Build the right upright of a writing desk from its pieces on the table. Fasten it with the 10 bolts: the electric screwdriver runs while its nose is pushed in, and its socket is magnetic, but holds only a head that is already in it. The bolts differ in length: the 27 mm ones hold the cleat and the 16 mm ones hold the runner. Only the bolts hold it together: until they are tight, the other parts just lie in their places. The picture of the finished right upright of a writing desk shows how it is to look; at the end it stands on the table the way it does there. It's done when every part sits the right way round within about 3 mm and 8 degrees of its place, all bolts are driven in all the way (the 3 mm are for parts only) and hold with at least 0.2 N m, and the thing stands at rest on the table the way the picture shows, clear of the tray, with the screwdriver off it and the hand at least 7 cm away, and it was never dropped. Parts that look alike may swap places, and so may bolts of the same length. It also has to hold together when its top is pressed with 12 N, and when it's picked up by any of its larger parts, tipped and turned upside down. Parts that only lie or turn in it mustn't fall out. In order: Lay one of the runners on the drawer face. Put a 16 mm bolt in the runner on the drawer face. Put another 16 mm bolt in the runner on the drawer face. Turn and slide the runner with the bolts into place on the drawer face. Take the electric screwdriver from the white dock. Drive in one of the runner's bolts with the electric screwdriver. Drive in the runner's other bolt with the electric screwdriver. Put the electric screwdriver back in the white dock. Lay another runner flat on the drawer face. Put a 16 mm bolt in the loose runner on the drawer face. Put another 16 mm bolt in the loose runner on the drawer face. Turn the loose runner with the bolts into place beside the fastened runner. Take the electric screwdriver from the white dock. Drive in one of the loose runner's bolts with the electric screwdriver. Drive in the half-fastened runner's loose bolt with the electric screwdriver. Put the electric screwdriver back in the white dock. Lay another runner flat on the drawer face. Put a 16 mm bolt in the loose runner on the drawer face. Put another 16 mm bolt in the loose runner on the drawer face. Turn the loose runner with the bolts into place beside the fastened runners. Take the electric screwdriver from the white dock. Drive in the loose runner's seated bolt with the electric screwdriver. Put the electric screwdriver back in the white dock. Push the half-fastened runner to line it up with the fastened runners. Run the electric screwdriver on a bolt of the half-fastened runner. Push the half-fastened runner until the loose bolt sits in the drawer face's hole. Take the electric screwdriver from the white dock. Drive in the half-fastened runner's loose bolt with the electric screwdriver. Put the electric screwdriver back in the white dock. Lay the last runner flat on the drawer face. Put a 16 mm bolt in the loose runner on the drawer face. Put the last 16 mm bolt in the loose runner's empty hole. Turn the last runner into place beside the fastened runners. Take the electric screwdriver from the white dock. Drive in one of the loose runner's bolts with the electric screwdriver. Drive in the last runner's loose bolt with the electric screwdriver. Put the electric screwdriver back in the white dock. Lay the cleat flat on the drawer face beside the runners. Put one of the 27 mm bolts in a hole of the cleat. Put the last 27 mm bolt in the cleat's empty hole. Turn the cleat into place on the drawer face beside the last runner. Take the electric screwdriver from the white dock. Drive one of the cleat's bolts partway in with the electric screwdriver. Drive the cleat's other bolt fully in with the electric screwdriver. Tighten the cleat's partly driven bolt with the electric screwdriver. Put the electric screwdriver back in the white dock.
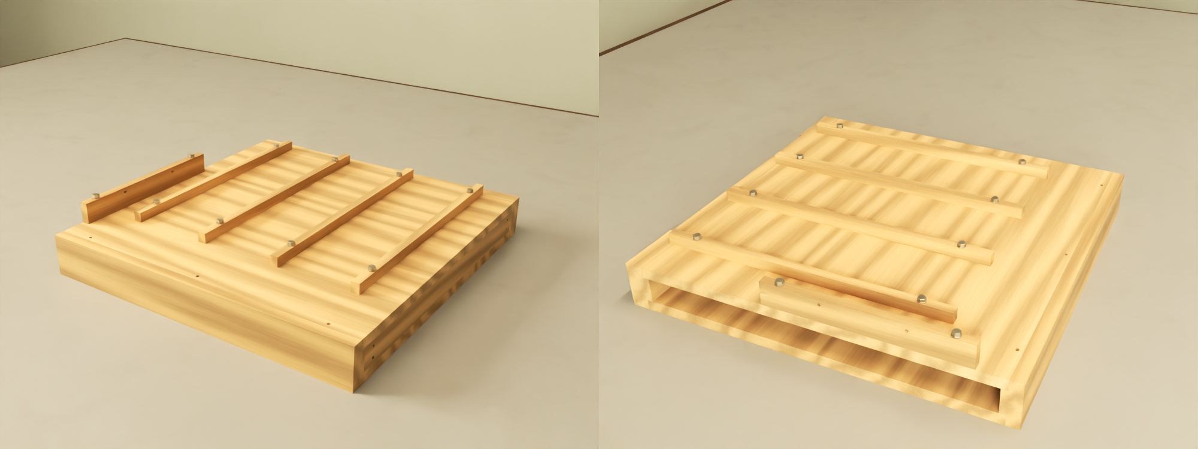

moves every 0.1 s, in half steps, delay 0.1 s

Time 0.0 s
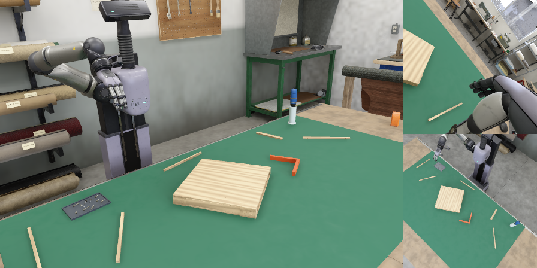C522 R429570504500600500562500422081t513490603i518589604m503589605r489590602e348541555

R502498501
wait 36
E498500
E482496
E454490
E419483
E389477
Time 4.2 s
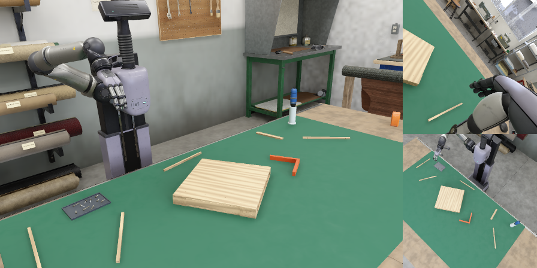C522 R429570504500600500562500422081t513490603i518589604m503589605r489590602e348541555

E372473
E370472
E385475
E414482
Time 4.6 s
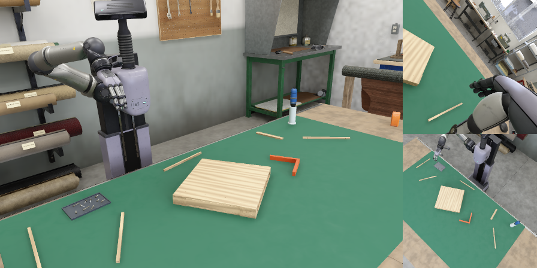C522 R429570504500600500562500422081t513490603i518589604m503589605r489590602e348541555

E450489
hold
hold
hold
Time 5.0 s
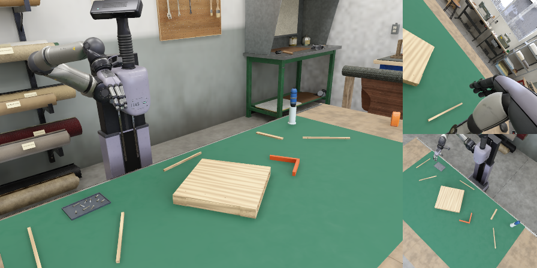C522 R429570504500600500562500422081t513490603i518589604m503589605r489590602e348541555

hold
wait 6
E508500
E531500
E563500
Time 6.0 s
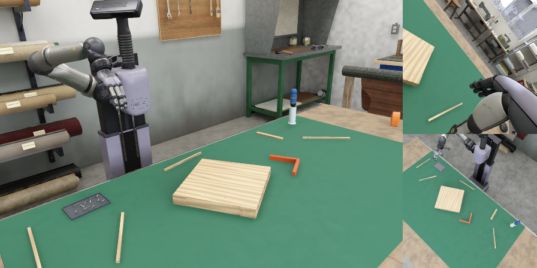C522 R429570504500600500562500422081t513490603i518589604m503589605r489590602e348541555

E596500
E619500
E628500
E619500
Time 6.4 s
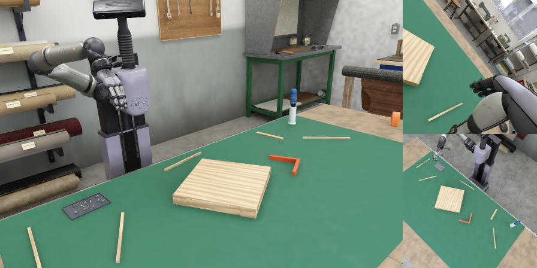C522 R429570504500600500562500422081t513490603i518589604m503589605r489590602e348541555

E595500
E560501
hold
hold
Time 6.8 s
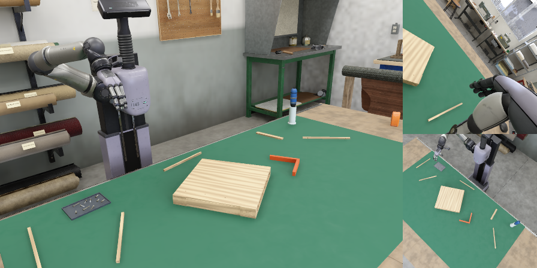C522 R429570504500600500562500422081t513490603i518589604m503589605r489590602e348541555

hold
hold
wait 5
E503500
E521500
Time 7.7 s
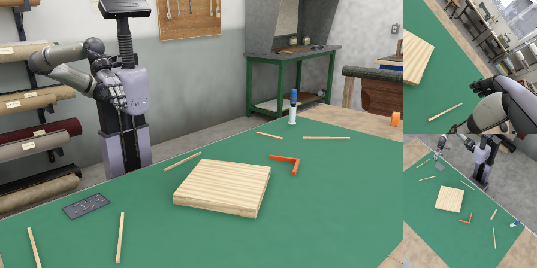C522 R429570504500600500562500422081t513490603i518589604m503589605r489590602e348541555

E551500
E585500
E612500
E624500
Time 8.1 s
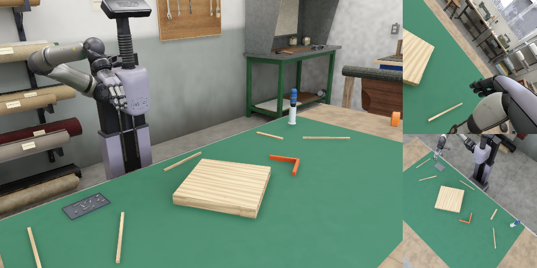C522 R429570504500600500562500422081t513490603i518589604m503589605r489590602e348541555

E619500
E596500
E561500
hold
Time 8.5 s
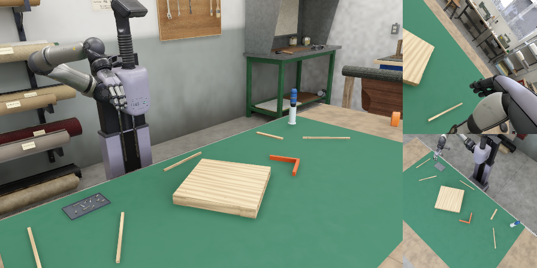C522 R429570504500600500562500422081t513490603i518589604m503589605r489590602e348541555

hold
hold
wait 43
E498499
E486499
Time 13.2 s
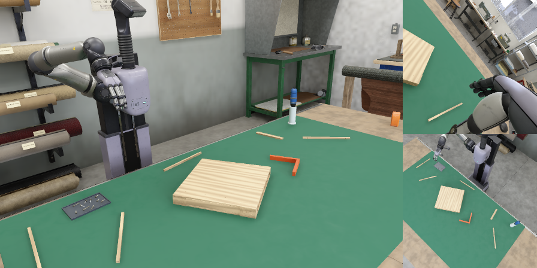C522 R429570504500600500562500422081t513490603i518589604m503589605r489590602e348541555

E463499
E434498
E405497
E379497
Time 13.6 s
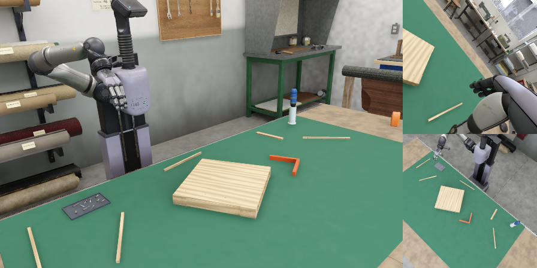C522 R429570504500600500562500422081t513490603i518589604m503589605r489590602e348541555

E358496
E343496
E335495
E334495
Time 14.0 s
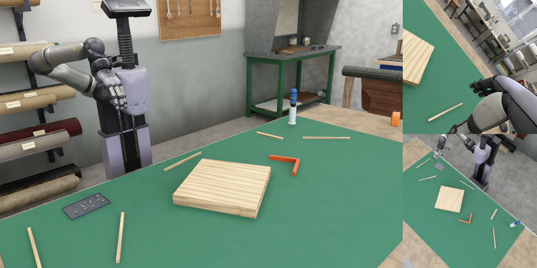C522 R429570504500600500562500422081t513490603i518589604m503589605r489590602e348541555

E340495
E353496
E373497
E398497
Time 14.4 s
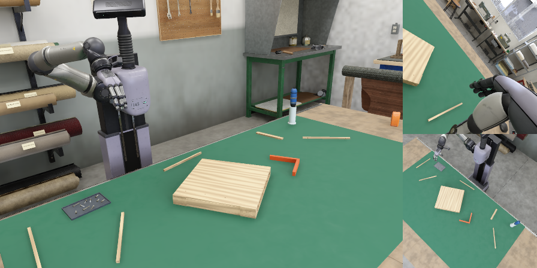C522 R429570504500600500562500422081t513490603i518589604m503589605r489590602e348541555

E428498
E459499
hold
hold
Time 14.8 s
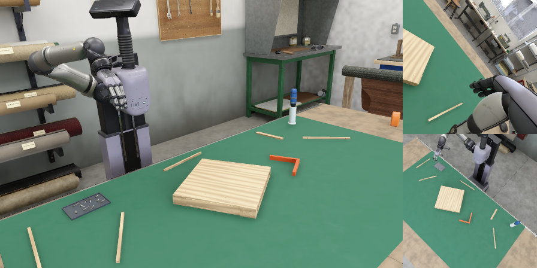C522 R429570504500600500562500422081t513490603i518589604m503589605r489590602e348541555

hold
hold
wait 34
E502500
E517501
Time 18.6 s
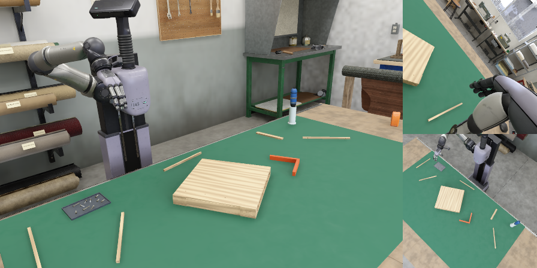C522 R429570504500600500562500422081t513490603i518589604m503589605r489590602e348541555

E544504
E577507
E608510
E632513
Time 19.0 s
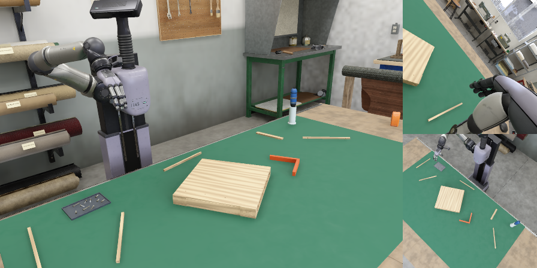C522 R429570504500600500562500422081t513490603i518589604m503589605r489590602e348541555

E645514
E648514
E639513
E619511
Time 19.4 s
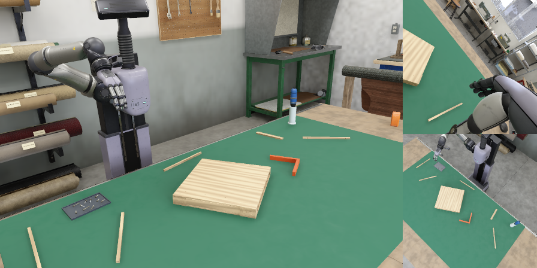C522 R429570504500600500562500422081t513490603i518589604m503589605r489590602e348541555

E590509
E555505
hold
hold
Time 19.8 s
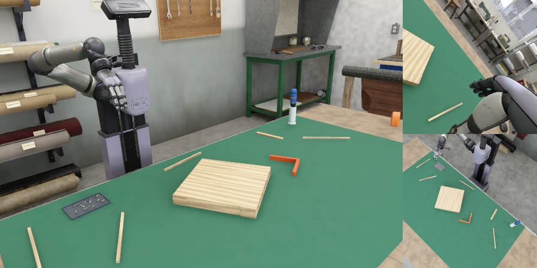C522 R429570504500600500562500422081t513490603i518589604m503589605r489590602e348541555

hold
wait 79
E504499
E521495
E550489
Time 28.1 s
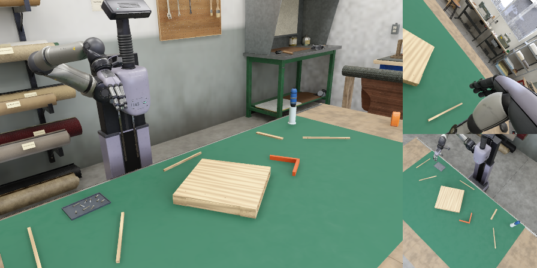C522 R429570504500600500562500422081t513490603i518589604m503589605r489590602e348541555

E585481
E615474
E634470
E641468
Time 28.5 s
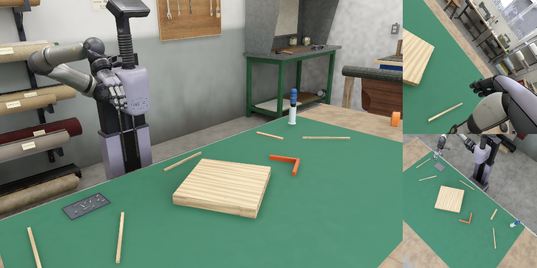C522 R429570504500600500562500422081t513490603i518589604m503589605r489590602e348541555

E635470
E615474
E584481
hold
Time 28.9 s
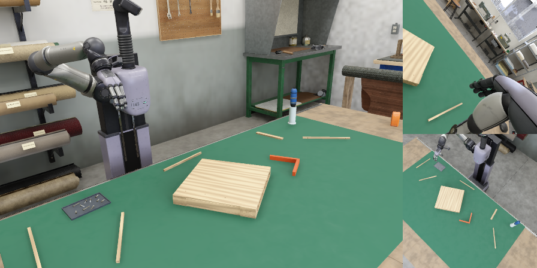C522 R429570504500600500562500422081t513490603i518589604m503589605r489590602e348541555

hold
hold
hold
hold
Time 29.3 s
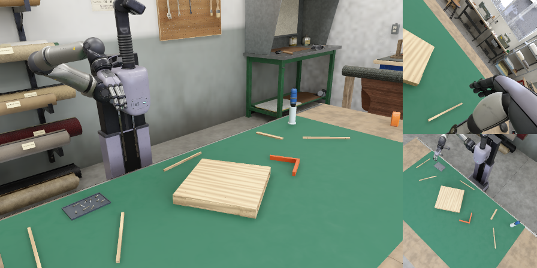C522 R429570504500600500562500422081t513490603i518589604m503589605r489590602e348541555

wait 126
R501502503
R501514503e500516500
R501532503e500534500
R501552503e500554500
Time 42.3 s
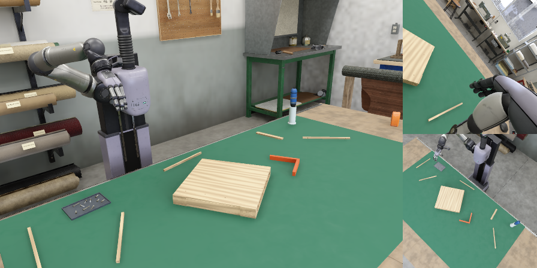C522 R429572505500600500562500422081t513490603i518589604m503589605r489590602e348541555

R502564501e500568500
R502570501e500574500
R502568501e502572501
R501558503e501562503
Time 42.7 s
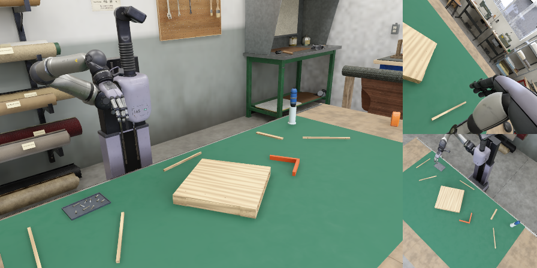C522 R429582504500600500562500422081t513490603i518589604m503589605r489590602e347550554

R501540503
hold
hold
hold
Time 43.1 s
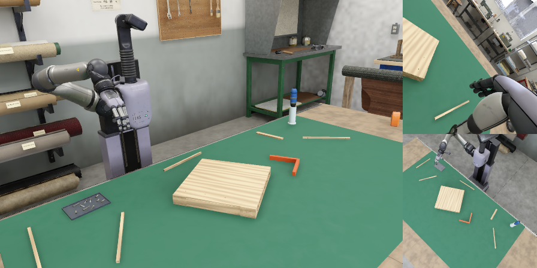C522 R429588505500600500562500422081t513490603i518589604m503589605r489590602e347558555

hold
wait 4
E494503
E474511
E444524
